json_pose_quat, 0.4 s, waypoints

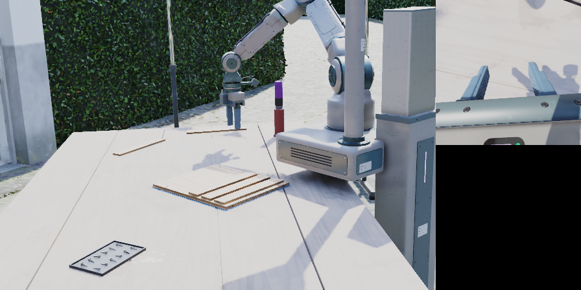R 533 80 87, 0 0 -100, -96 29 1, 58. Base. Camera -1156 1461 574, 77 -59 -25, -62 -78 -4
{"arm": {"position": [0.533, 0.080, 0.087], "rotation": [0.001, 0.597, -0.802, -0.002], "gripper": 0.058}, "base": [0.000, 0.000, 0.000]}

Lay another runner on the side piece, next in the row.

{"arm": {"position": [0.646, -0.017, 0.090], "rotation": [-0.002, 0.543, -0.840, 0.002]}}
